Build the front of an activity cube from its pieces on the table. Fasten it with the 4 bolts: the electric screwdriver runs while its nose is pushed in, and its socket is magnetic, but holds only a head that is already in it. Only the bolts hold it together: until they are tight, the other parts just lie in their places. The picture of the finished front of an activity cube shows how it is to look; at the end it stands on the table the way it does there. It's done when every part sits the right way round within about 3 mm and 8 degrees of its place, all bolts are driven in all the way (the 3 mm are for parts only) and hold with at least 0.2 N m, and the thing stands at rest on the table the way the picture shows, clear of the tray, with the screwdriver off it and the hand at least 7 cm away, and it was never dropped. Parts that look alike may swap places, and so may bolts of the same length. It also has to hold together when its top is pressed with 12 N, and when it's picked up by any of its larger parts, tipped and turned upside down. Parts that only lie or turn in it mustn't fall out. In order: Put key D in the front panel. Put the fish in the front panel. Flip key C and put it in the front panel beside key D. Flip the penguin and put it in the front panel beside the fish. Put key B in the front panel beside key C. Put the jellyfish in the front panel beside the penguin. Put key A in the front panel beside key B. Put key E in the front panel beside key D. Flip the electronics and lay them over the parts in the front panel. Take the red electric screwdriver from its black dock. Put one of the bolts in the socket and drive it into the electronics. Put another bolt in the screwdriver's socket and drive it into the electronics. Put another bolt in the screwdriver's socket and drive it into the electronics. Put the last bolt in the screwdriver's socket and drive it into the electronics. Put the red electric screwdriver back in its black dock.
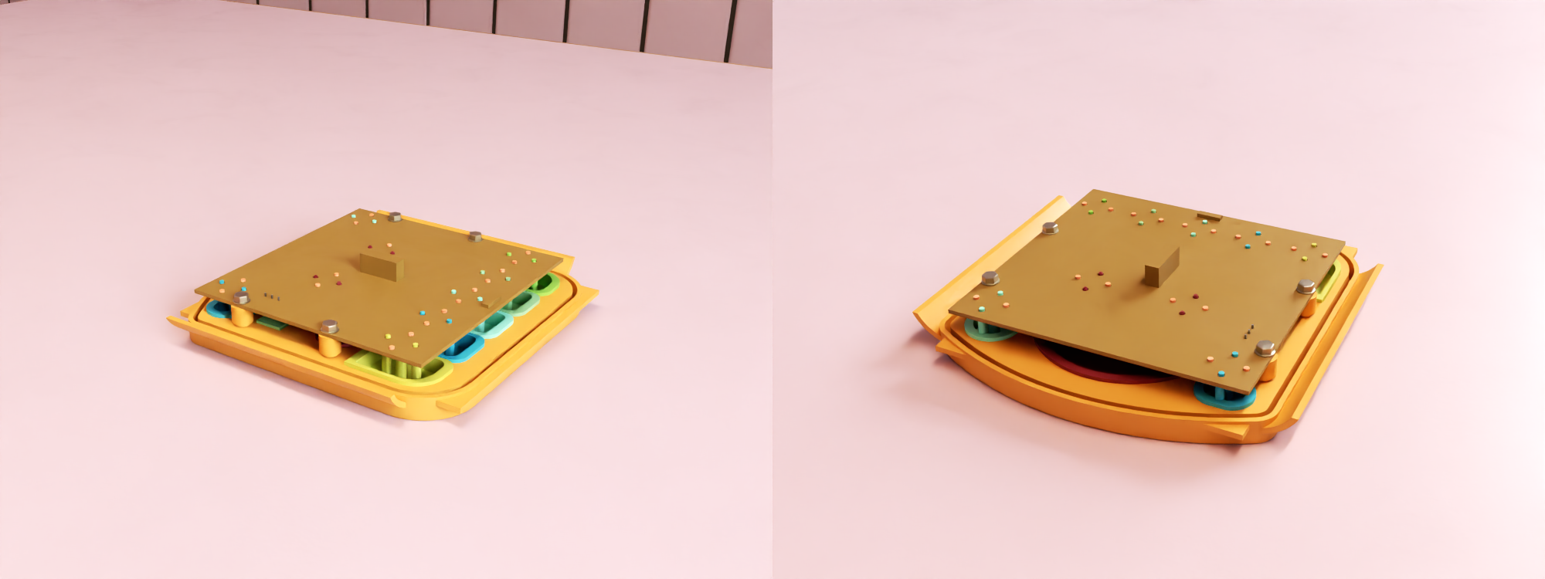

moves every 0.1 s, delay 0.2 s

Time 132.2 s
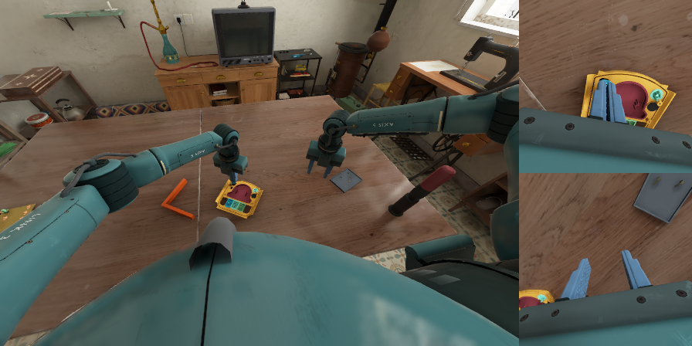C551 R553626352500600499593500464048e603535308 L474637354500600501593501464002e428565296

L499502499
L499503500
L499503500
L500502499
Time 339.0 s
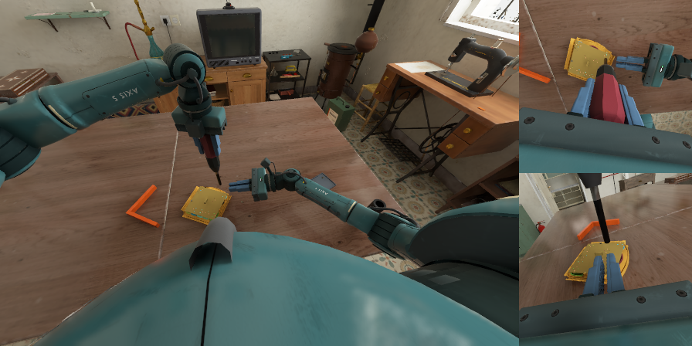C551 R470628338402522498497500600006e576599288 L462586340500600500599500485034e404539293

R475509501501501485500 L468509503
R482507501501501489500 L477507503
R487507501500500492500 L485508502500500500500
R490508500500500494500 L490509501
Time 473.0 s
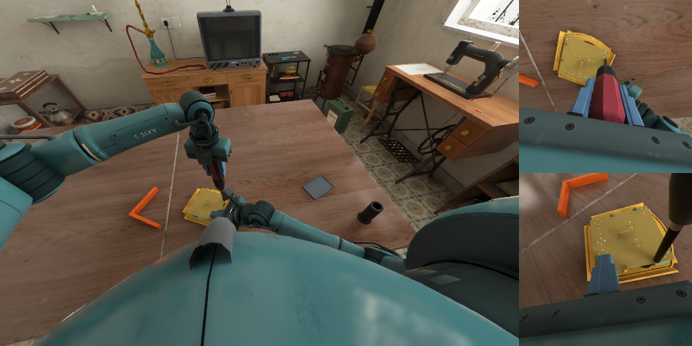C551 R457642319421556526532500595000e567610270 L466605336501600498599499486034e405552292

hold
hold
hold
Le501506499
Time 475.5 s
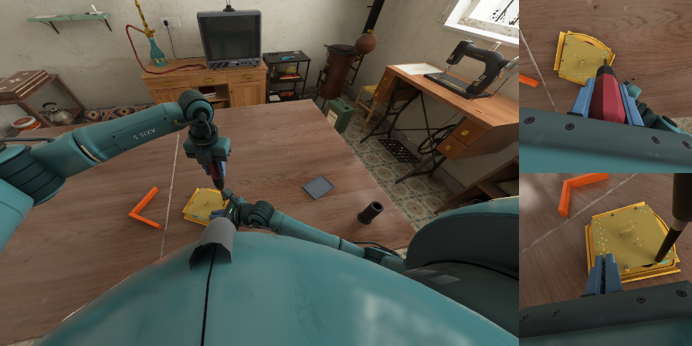C551 R457642318421556526531501595003e567610269 L465604335501600498599499486034e405553291

R502498501 L501490500
R501495501 L500492500
R501493501 L500494500
R500493501 L500496500
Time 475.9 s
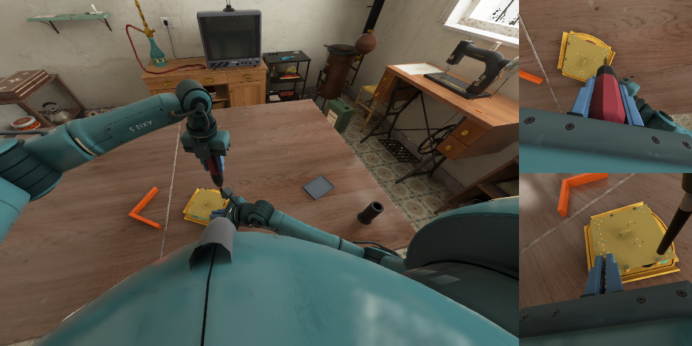C551 R458642318422557526532501595006e567610269 L466599336500600498599499486034e405550292

L500497500
hold
hold
hold
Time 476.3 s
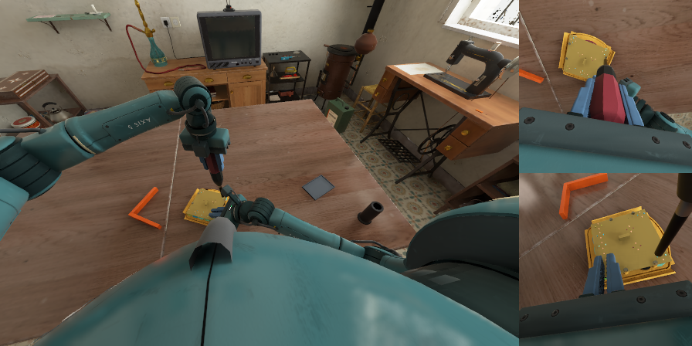C551 R458639319422557526532501595006e567610270 L465598336500600498599500486034e405549292

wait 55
R501499499
R504495498
R510491498
R520486499 L501492499
R529483501500500499500 L503484498
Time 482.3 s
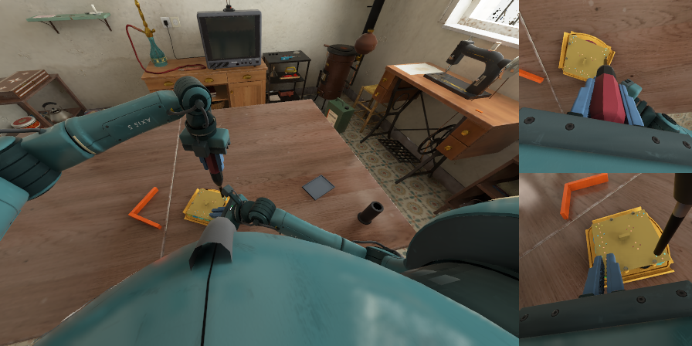C551 R459638318422557526532501595006e568610269 L465598336500600498599499486034e405549292

R538487506499500497500 L512478494
R545493512498500495500 L523477489
R547496517498500494500 L534479483
R549497519498500494500 L541482479501501500500
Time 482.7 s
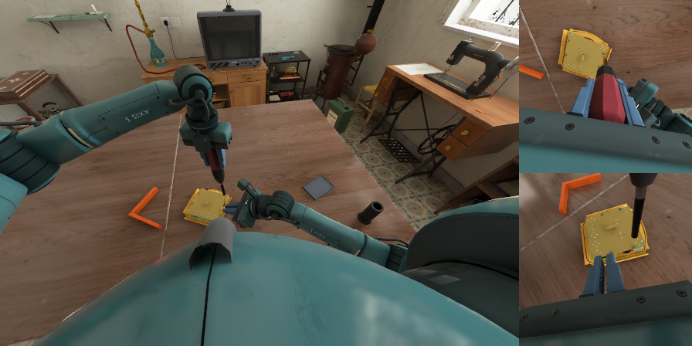C551 R473632320424560525532500595006e579607270 L469591334500600498599499486034e406547293

R549498520498500495500 L544484478e527483512
R549500519498499495500e533475507 L545486477500500500500
R549500518498500494500 L544487477e533486511
R548499517498500494500 L544487477500500500500
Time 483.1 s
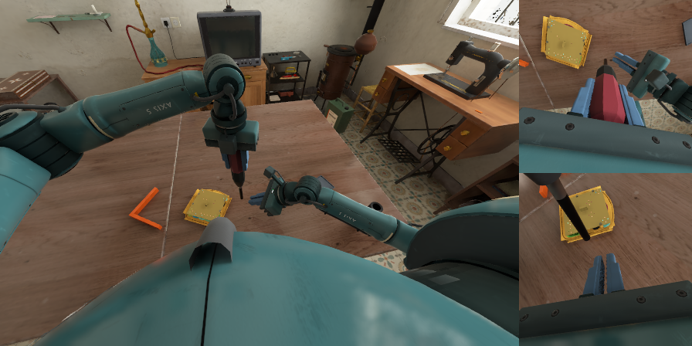C551 R495632328430567523532501595006e595598274 L487585325500600499599500485034e416544298

R548497519498500494500 L545484478
R548499518498500494500 L544486477
R549499519498500494500 L542486478e537480502
R548499519498500494500e516478501 L538487481501500500500
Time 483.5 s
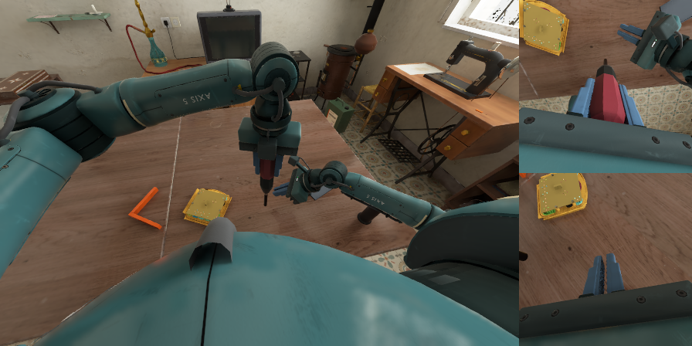C551 R516631336436574521532501595006e607586276 L507579315500600499599500485034e431537302

R547498518498500494500 L531490484
R548498519499500494500 L525493487
R548500517498500494500 L516499492
R549498518498500494500 L510500495
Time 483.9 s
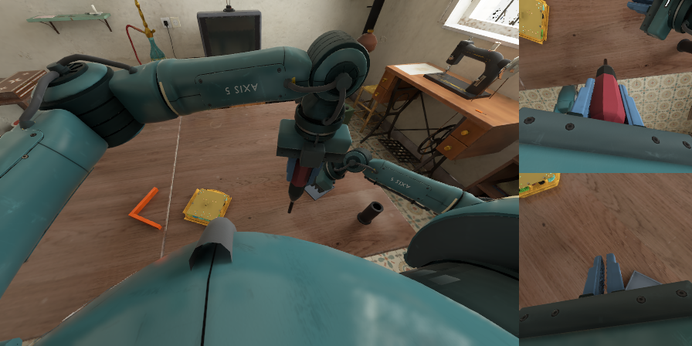C551 R537630344443580519532500595006e615576276 L522574307499600500599501485034e447530302

R549498518498500494500 L505501497
R547498518498500494500
R543498516498500494500
R536499514499500495500
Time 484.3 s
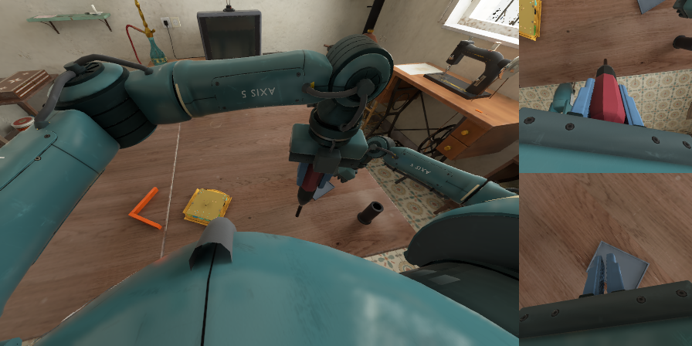C551 R559629352450585517532500595006e619570276 L526575305500600500599500485034e452530302

R527499511499500497500
R517500506499500498500
R508500503
R503500501
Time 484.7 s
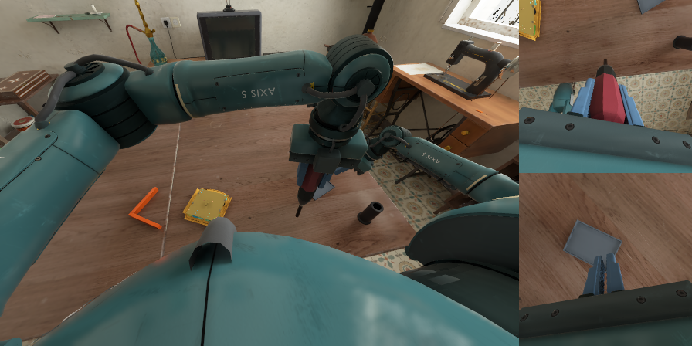C551 R573629358455588515532501595006e619567278 L526575305500600500599500485034e452530302

hold
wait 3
B500498500
B500494500
B500490500
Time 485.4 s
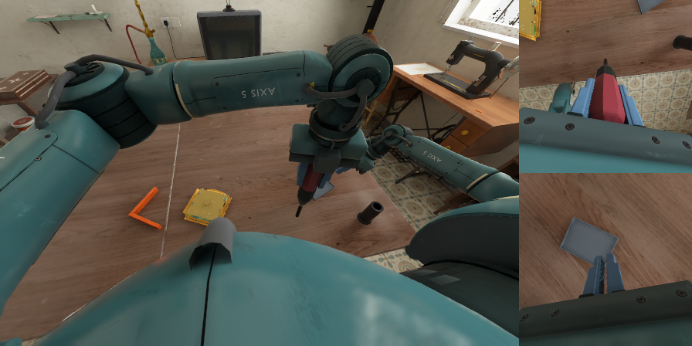C551 R574629358456588515532500595006e619567279 L526575305500600500599500485034e452530302

B500486500
B500482500
B500478500
B500474500
